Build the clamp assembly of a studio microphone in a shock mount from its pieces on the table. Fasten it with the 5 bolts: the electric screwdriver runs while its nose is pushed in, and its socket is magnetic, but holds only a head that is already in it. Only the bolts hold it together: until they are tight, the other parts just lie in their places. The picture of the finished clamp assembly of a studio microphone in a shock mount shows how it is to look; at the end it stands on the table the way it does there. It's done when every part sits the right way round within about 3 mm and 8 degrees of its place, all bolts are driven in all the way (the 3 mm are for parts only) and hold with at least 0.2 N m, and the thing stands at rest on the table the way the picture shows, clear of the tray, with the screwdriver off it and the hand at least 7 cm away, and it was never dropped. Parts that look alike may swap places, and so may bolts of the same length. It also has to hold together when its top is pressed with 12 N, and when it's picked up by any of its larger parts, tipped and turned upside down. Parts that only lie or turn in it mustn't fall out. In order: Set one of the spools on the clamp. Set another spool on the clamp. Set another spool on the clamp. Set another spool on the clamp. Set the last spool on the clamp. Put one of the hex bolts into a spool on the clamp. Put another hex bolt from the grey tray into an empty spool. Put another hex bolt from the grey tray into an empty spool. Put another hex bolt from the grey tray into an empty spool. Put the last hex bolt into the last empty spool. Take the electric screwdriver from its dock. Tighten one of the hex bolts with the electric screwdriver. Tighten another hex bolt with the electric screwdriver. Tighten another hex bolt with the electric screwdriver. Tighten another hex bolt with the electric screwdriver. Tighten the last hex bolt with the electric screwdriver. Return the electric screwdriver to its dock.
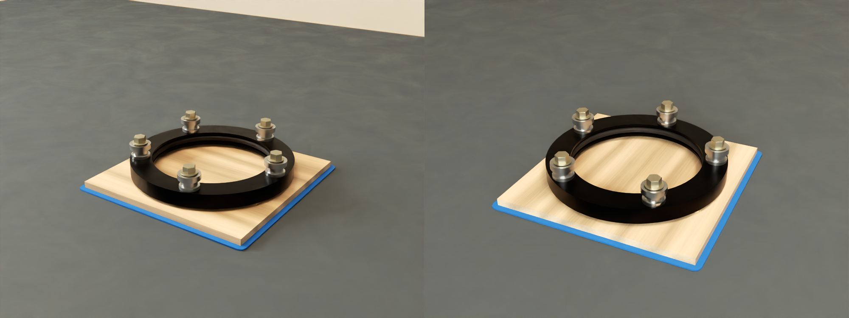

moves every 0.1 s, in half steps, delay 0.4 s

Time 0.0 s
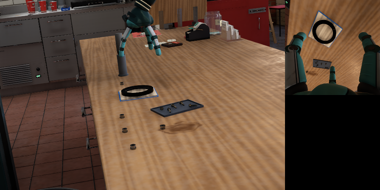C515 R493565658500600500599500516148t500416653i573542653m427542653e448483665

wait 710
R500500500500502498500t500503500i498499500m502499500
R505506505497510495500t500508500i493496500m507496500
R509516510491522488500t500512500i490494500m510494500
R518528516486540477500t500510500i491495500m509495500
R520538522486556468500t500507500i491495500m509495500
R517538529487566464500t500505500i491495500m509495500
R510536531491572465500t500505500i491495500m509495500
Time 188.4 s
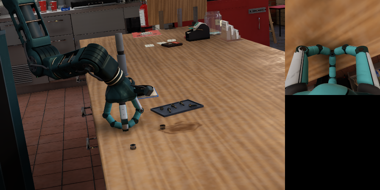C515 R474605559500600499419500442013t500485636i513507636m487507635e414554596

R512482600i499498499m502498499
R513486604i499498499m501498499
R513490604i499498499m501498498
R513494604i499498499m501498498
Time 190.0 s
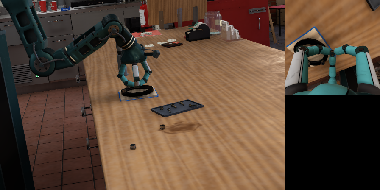C515 R483593633500600499419500442013t500485636i513507636m487507635e407559621

Ri499498499m501498499
Ri499498499m501498499
R500500500i499498499m501498499
Ri499498499m501498499
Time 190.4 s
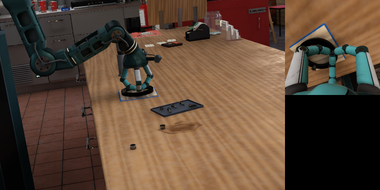C515 R484599640500600500418500442013t500485636i513507636m487507635e407559622

Ri499498499m501498500
Ri499498499m501498500
Rt500502499i499498499m501498499
Ri499498499m501498499
Ri499498499m501498499
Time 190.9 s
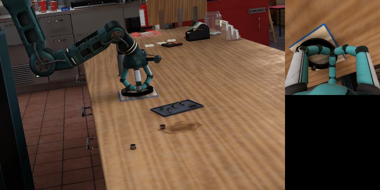C515 R484599640500600500419500442013t500485636i513507636m487507635e407559622

Ri499498499m501498499
Ri499498499m501498499
Ri499498499m501498499
Ri499498499m501498499
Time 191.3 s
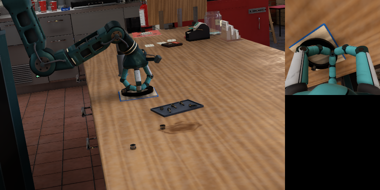C515 R484599640500600500419500442013t500485636i513507636m487507636e407559622

Ri499498499m501498499
Ri499498499m501498499
Ri499498499m501498499
Ri499498499m501498499
Ri499498499m501498499
Ri499498499m501498499
Ri499498499m501498499
Ri499498499m501498499
Ri499498499m501498498
Ri499498499m501498498
Ri499498499m501498499
Ri499498499m501498499
Ri499498499m501498499
Ri499498499m501498499
Ri499498499m501498499
Ri499498499m501498499
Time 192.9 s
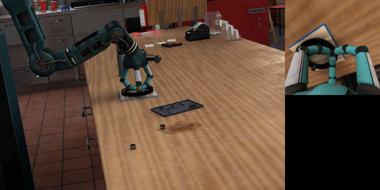C515 R484599640500600500419500442013t500485636i513507636m487507635e407559622

Ri499498499m501498499
Ri499498499m501498499
Ri499498499m501498499
R500502500i499498499m501498499
R498506499i499498499m501498499
R498510499i499498499m501498500
R500510500i499498499m501498500
R500508500t500501500i499499500m501499500
Rt500499500i499500500m500500499
Ri501500500m499500499
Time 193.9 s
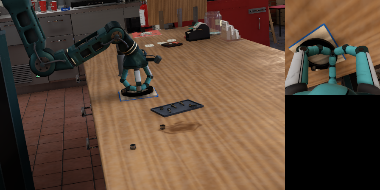C515 R484600640500600500419500442013t500485636i513507636m487507635e406559622

Rt500498500i502501500m498501500
Rt500497500i502501500m498501500
Rt500497500i503502500m497502500
Rt500494500i504502500m496503500
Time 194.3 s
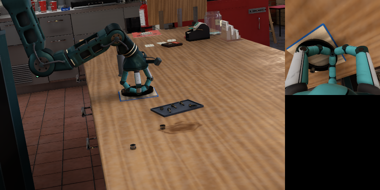C515 R484601640500600500419500442013t500485636i513507636m487508636e406559622

Rt500495501i504502500m496502501
Rt500497501
Rm498501501
hold
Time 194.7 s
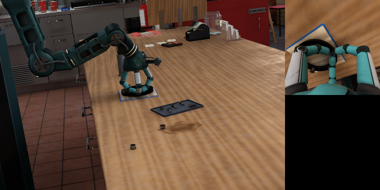C515 R484601639500600500419500442018t500482635i515509636m485509635e406559622

Rm498501501
Rt500499501
hold
Rm498501501
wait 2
Rm499501501
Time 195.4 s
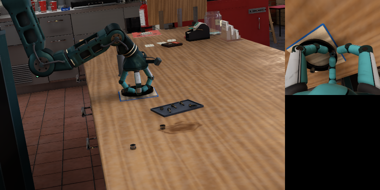C515 R484601639500600500419500442027t500478636i519511636m481511636e406559622

hold
hold
hold
hold
hold
Rm499501502
hold
Rt500500501
Rt500500501
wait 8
Rm499501501
hold
hold
Rt500500499m499500500
hold
hold
hold
hold
hold
hold
hold
R500496500
R500484500
R503474489m500500501
R508472459m501499500
R513474429500498500500
